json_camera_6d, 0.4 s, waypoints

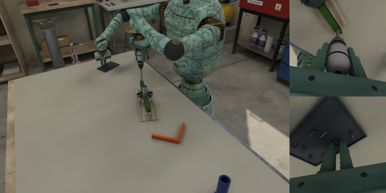R -311 -238 1698, -6 65 76, -92 27 -29, 9. L -25 -215 1282, 4 82 57, -77 -34 54, 36. Base. Camera 779, -5 -82 -57
{"right": {"position": [-0.311, -0.238, 1.698], "rotation": [0.392, 0.714, -0.580, -0.918, 0.265, -0.295], "gripper": 0.009}, "left": {"position": [-0.025, -0.215, 1.282], "rotation": [-0.638, 0.465, -0.614, -0.769, -0.340, 0.541], "gripper": 0.036}, "base": [0.000, 0.000, 0.000]}

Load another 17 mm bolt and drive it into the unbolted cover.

{"right": {"position": [-0.311, -0.236, 1.700], "rotation": [0.393, 0.714, -0.580, -0.918, 0.267, -0.293], "gripper": 0.010}, "left": {"position": [-0.025, -0.213, 1.283], "rotation": [-0.638, 0.466, -0.613, -0.768, -0.339, 0.543], "gripper": 0.001}, "base": [0.000, -0.001, 0.000]}
